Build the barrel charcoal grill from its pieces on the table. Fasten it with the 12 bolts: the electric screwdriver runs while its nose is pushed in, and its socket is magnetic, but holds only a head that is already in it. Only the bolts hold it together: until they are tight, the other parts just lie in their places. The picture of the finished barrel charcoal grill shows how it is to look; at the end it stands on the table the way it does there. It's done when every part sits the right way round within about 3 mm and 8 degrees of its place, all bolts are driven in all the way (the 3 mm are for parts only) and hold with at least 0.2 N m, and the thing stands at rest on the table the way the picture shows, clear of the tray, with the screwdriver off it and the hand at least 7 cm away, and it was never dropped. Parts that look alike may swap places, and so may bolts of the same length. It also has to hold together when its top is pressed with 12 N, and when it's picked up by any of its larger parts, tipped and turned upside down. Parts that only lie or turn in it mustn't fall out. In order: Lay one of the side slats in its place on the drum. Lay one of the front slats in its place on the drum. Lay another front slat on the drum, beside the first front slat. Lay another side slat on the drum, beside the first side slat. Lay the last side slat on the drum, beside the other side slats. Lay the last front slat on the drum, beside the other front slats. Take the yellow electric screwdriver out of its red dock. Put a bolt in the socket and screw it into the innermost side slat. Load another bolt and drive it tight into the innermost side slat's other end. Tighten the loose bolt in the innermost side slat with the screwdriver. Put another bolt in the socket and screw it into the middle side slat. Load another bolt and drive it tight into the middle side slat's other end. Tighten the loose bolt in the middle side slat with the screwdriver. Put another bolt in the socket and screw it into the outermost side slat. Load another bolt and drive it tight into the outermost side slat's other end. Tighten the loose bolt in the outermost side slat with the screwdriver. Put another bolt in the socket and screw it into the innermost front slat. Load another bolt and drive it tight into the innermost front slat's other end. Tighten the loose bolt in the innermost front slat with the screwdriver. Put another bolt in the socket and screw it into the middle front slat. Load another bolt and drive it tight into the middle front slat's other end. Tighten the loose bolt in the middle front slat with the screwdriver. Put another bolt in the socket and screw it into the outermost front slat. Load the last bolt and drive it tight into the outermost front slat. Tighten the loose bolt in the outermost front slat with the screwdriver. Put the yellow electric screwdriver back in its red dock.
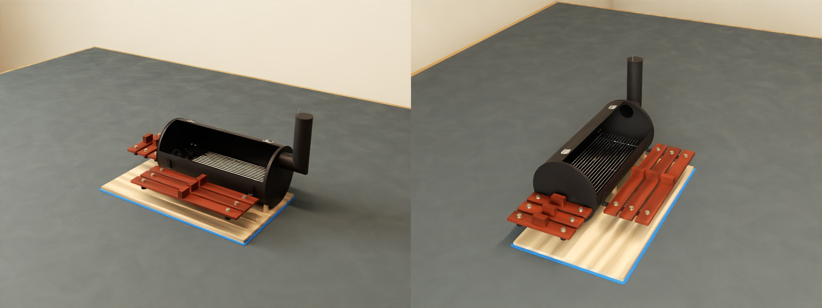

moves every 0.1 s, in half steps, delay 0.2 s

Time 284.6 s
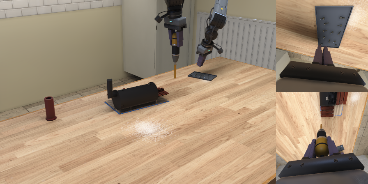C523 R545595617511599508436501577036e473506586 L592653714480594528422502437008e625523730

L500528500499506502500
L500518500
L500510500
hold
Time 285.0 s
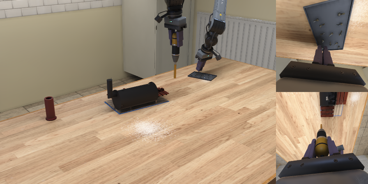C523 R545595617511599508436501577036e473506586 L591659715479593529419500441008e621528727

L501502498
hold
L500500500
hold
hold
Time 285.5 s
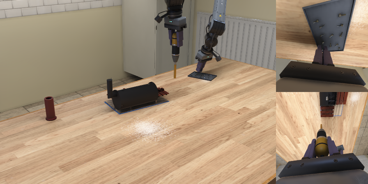C523 R545595617511599508436501577036e473506586 L592659715479593529419500441008e621528727

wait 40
L500502500
L500508500
L498512499
L498512499
L500510500
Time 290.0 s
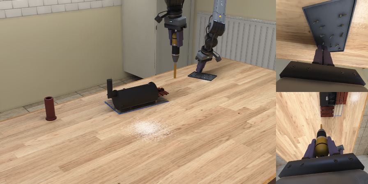C523 R545595617511599508436501577036e473506586 L591660715479593529419500441008e620529726

L502508501
hold
L500502500
L500502500500500500492
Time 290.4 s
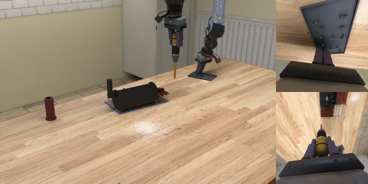C523 R545595617511599508436501577036e473506586 L592662715479593529419500441008e619530726

hold
hold
hold
hold
hold
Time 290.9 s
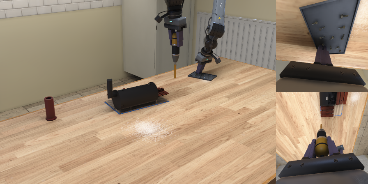C523 R545595617511599508436501577036e473506586 L591662715479593529419500441002e619530726

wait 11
L500494500
L498474499
L499452491497500501500
L497436475493502502500
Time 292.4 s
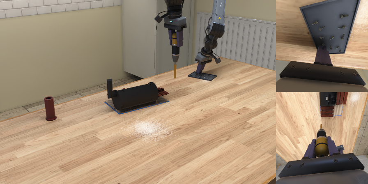C523 R545595617511599508436501577036e473506586 L591660715479593529419500441002e620529727

R500498500499500502500 L492434454484506502500
L488452427471514504500
L485474408460518504500
L481488400454520501500
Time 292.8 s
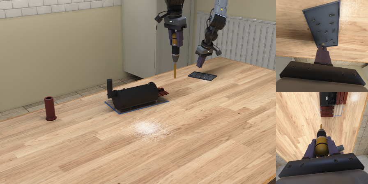C523 R545595617510599508436500577036e474506586 L590648707479596520417494445002e627520731

L484494399451520500500
L485500402449520497500
L485502406450520495500
L485504408451522494500
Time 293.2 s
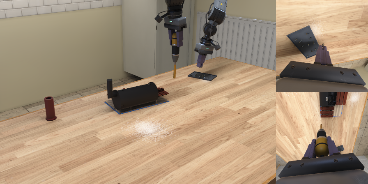C523 R545595617510599508436500577036e474506586 L587645685480597490410477463002e628519733

L485504408450520491500e484522492
R501498498 L485502408451518489500
L486502411451518487500
L486502411449518487500
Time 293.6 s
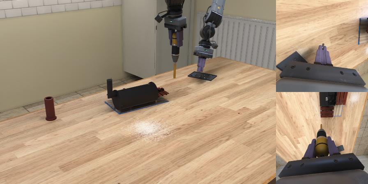C523 R545595617510599508436500577036e474506586 L584646665481589458404474487002e624524731

L486502411450516485500
L484504410451514483500
L481506407453514482500
L482508405460510482500
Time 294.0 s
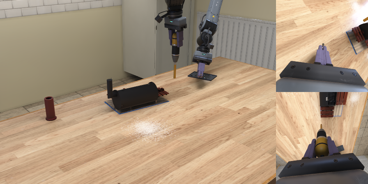C523 R545595617510599508436500577036e474506586 L581646645483571431402484507002e615535726

L483510412467506485500
L487510435480504492500
L490510460
L497506481
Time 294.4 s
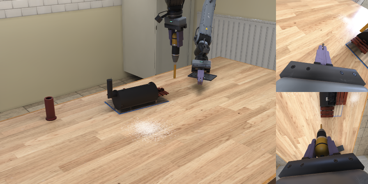C523 R545595616510599508436500577036e474506586 L578648625485552416401499517002e598546718

hold
hold
hold
L501500498
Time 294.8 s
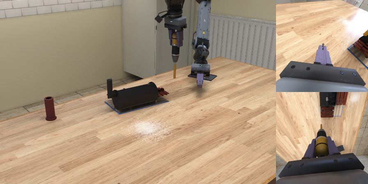C523 R545595617510599508436500577036e474506586 L577649622485550415401500517002e595547716

hold
hold
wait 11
R508498501500502500500
R531498504500510500500
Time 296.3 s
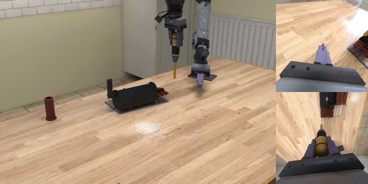C523 R545595617510599508436500577036e474506586 L577649622485550415401500517002e595547716

R555496507500522500500
R574494510500536500500
R581490512500548500500e576490521
R584482511498554499500e579480523
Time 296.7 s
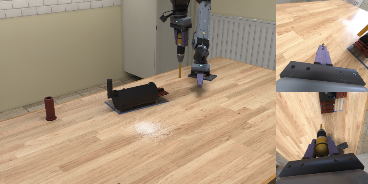C523 R558594619511599506454500589036e483508589 L577649622485550415401500517002e595547716

R584482509498550499500
R575500510501542498500
R558518510501532498500
R529526503
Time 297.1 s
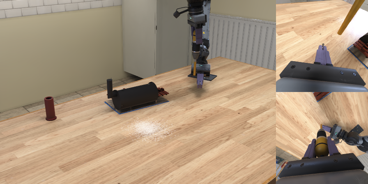C523 R574593621513599502485500599036e499506596 L577649622485550415401500517002e594547716

R507524498498504499500
R499518497
R498510499 L500500500
hold
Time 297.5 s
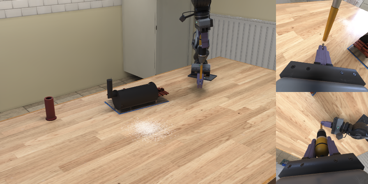C523 R578598622513599500492501600036e503509599 L577649622485550415401500517002e594547716

hold
hold
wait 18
R501502498
R502510494
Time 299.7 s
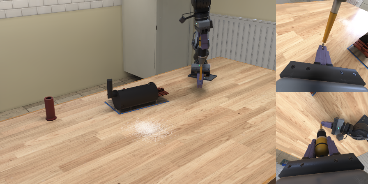C523 R578599622513599500492501600036e503509599 L577649622485550415401500517002e594547716

R501512496
R501510498 L500498500
R500506500
R500504500
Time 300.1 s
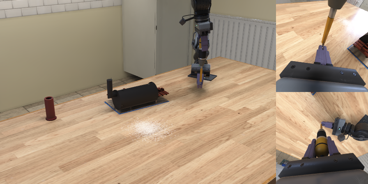C523 R578601621513599500492501600036e503511600 L577649622485550415401500517002e595547716

hold
R500500500
L500500500498500499500
R500500500
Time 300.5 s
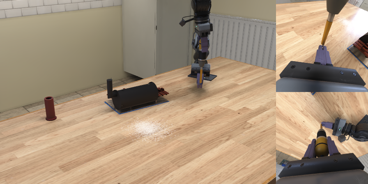C523 R578602621513599500492501600036e503511600 L577649622485551415401500517002e595547716

hold
hold
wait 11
R500496500
hold
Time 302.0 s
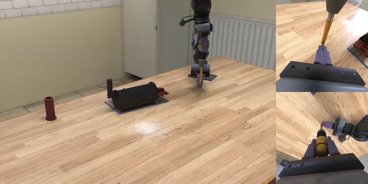C523 R578602621513599500492501600036e503511600 L577649622485550415401500517002e594547716

R499496502
hold
R499498502
R500500500
R500500500
R500500500
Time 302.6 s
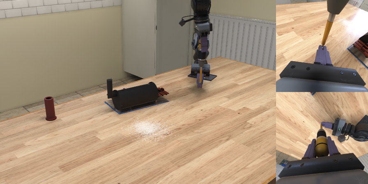C523 R577602621513599500492501600036e503511600 L577649622485550415401500517002e594547716

R503500499
L501498498
R501498503 L501498498500500500500
R497500503
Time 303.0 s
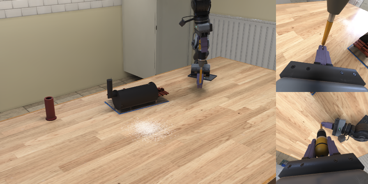C523 R578602621513599500492501600036e503511600 L577650622485550415401500517002e594547716

R496500500
hold
R500498496502500501500
R503498497
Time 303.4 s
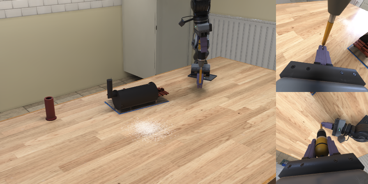C523 R577602621514599500492501600036e502511600 L577649622485550415401500517002e594547716

R504498500
hold
hold
hold
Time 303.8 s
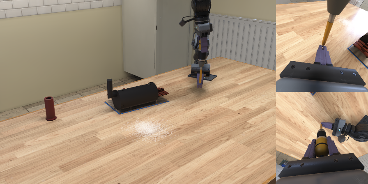C523 R578602621513599500492501600036e503511600 L577649622485550415401500517002e594547716

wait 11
R500500500501492498500
R499500502501480498500e502490494
R499498502500476500500
R500498500500476500500
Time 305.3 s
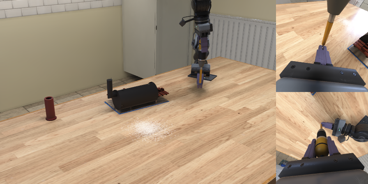C523 R578603621513599501488501599036e503510600 L577650622485550415401500517002e594547716

R500500500501474498500
R498500499500474500500
R500498500500476500500
R502498501500476500500
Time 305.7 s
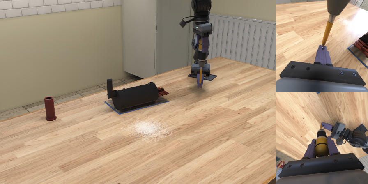C523 R577603621513599504468501595036e504509599 L577650622485550415401500517002e595547716

R500498500500476500500
R500498500500476500500
R500498500500474500500
R500498500500474500500
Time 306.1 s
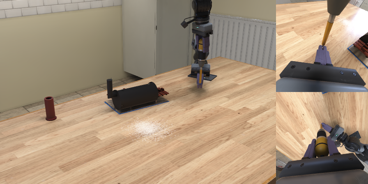C523 R577603621512599506451501587036e504507599 L577649622485550415401500517002e595547716

R500498500500476500500
R500496500500476500500 L500500500
R500496500500476500500
R501496498500476500500
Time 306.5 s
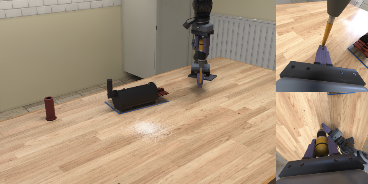C523 R577603621510599508434501575036e506506600 L577649622485550415401500517002e595547716

R501498498500476500500
R500498500500474500500
R500498500500474500500
R500496500498476499500e510486502
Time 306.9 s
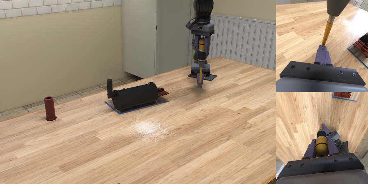C523 R577603621509599510422500563036e507504600 L577649622485550415401500517002e595547716

R500496500498476499500
R501498498500476500500
R501498498500476500500
R500496500498476499500
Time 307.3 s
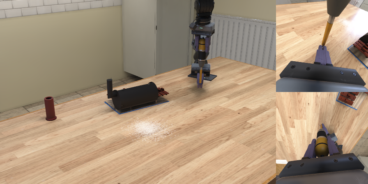C523 R577603621506599512410500545036e509502601 L577649622485550415401500517002e594547716

R500496500498484499500
hold
hold
hold
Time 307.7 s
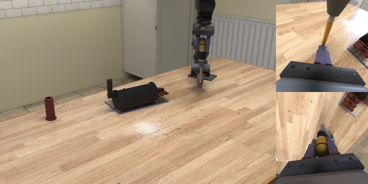C523 R577603621505599512406501534036e510501601 L577649622485550415401500517002e594547716

R501498498
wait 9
R501496498498504499500
R501496498498510499500
R501496498498520499500
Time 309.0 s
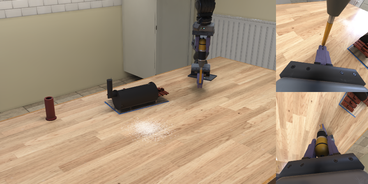C523 R577603621505599512406500534036e510501601 L577649622485550415401500517002e594547716

R503498499500530500500
R503498499500534500500
R503498499498532499500
hold
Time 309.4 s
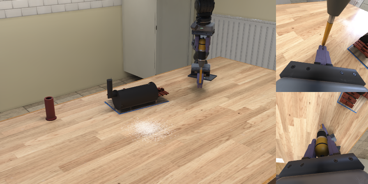C523 R577603621507599511415500553036e508503601 L577649622485550415401500517002e594547716

R501500498501500498500
R501500498501494498500
R500500500498496499500
hold
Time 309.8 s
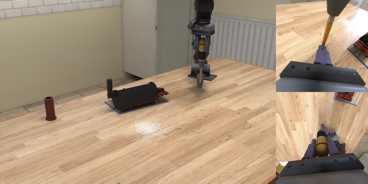C523 R577603621508599511418500558036e507504600 L577649622485550415401500517002e594547716

hold
R501498498
hold
hold
hold
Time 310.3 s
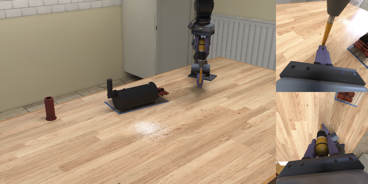C523 R577603621508599510418501557036e508504600 L577649622485550415401500517002e594547716

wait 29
L500500500500500500514
L500500500500500500507
hold
hold
hold
hold
hold
hold
R500492500 L502500505
R500472500 L507504526503500499500
R496448500503500499500e490470481 L512508552509500499500
